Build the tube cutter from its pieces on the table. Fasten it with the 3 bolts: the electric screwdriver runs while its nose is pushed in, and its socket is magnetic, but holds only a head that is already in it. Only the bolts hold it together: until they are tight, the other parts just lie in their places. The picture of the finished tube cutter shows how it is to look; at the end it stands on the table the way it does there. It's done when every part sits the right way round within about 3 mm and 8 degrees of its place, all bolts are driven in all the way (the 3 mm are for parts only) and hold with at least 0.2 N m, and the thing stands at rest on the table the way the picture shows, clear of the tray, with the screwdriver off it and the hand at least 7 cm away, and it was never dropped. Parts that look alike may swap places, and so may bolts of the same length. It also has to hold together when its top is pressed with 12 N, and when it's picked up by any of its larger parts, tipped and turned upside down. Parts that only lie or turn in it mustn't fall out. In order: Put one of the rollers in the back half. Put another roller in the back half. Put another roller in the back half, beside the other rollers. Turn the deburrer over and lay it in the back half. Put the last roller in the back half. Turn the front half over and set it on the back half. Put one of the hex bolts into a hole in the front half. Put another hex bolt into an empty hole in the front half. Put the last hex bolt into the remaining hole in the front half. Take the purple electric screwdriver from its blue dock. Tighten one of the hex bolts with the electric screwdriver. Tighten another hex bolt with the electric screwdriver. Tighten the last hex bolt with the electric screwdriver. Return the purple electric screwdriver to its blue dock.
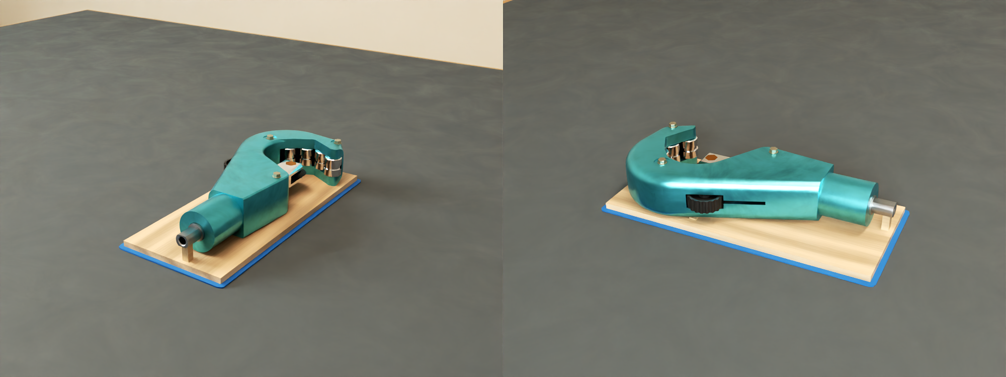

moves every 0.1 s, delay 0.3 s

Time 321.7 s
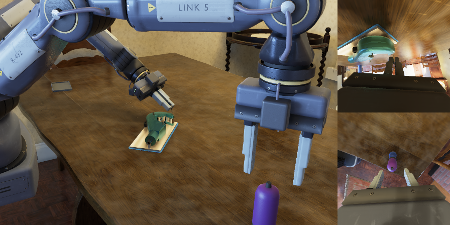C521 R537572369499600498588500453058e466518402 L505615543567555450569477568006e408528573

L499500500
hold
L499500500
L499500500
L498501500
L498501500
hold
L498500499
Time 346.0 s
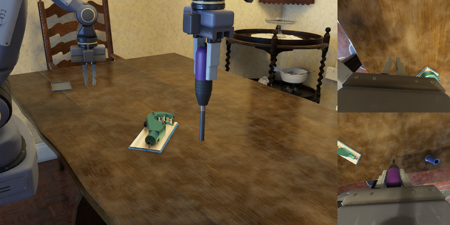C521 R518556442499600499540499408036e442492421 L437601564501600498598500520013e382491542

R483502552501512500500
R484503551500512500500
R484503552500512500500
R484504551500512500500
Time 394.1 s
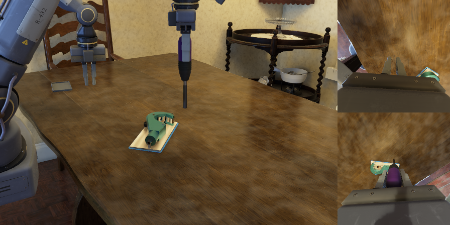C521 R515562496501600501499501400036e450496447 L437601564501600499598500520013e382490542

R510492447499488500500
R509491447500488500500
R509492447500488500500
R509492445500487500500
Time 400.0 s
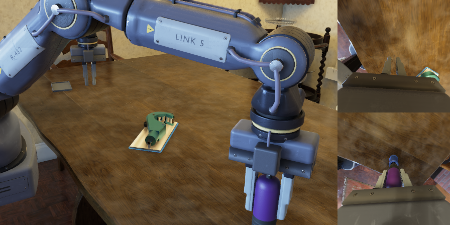C521 R537589370500600500588500453036e467517403 L437601564501600499598500520013e382490542

hold
hold
hold
R499498501
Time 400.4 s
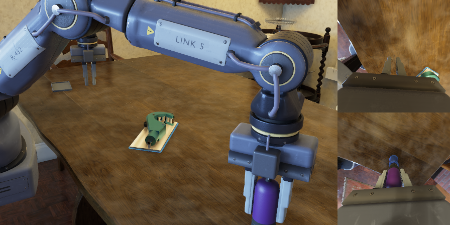C521 R537590370500600500588500453036e467517403 L437601564501600499598500520013e382490542

R499501501
R499503500
R498504500
R498504500
R498504501
R498503501
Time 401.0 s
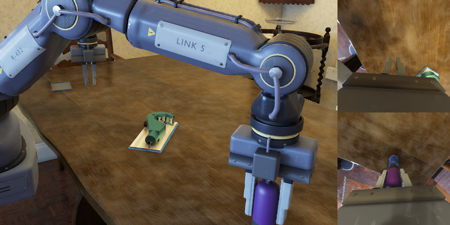C521 R537591370500600499588500453036e467518403 L437601564501600499598500520013e382490542

R499498500
hold
hold
hold
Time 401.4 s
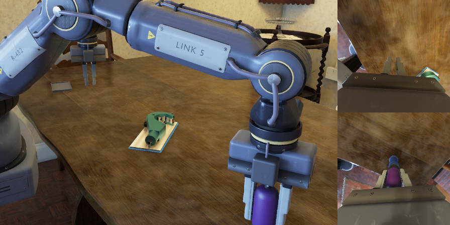C521 R537592371501600499588499453036e467518403 L437601564501600499598500520013e382490542

hold
hold
hold
R498499500500500500521
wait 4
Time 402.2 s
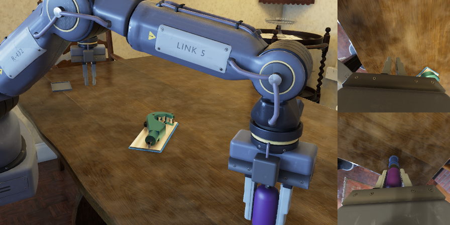C521 R537592371500600500588500453036e467518403 L437601564501600499598500520013e382490542

hold
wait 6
R499496500
R499489500
R499480500
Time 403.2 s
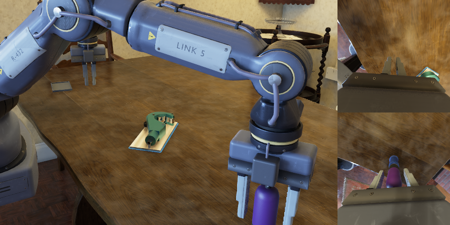C521 R537593370500600500588500453057e467518403 L437601564501600499598500520013e382490542

R499469500
R498463500
R498461500
R499466501
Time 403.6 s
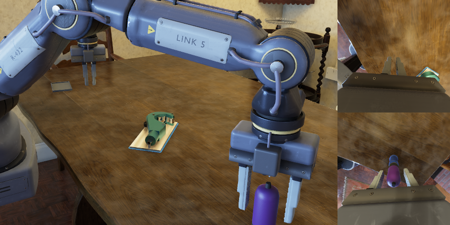C521 R537585370500600500588500453057e466517403 L437601564501600499598500520013e382490542

R499475501
R498483501
hold
hold
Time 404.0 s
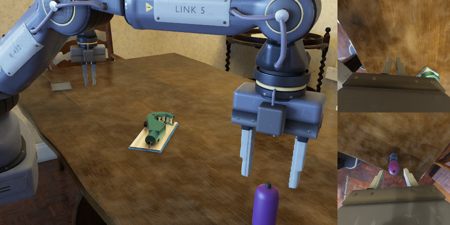C521 R537573370500600500588500453057e466516404 L437601564501600499598500520013e382490542

R499499500
hold
hold
hold
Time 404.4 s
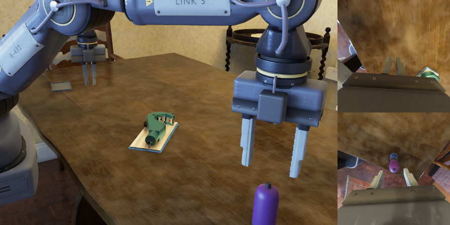C521 R536570371500600500588500453057e466516404 L437601564501600499598500520013e382490542

hold
hold
hold
hold
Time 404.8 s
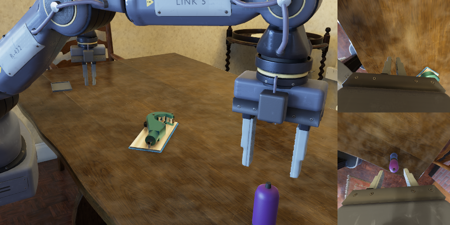C521 R537570370500600500588500453057e466516404 L437601564501600499598500520013e382490542

hold
hold
hold
hold
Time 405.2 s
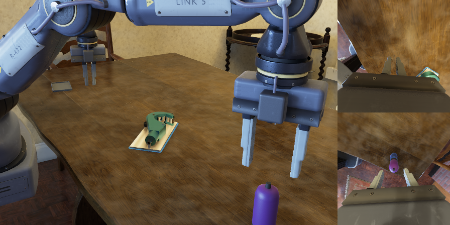C521 R537570370500600500588500453057e466516404 L437601564501600499598500520013e382490542

done
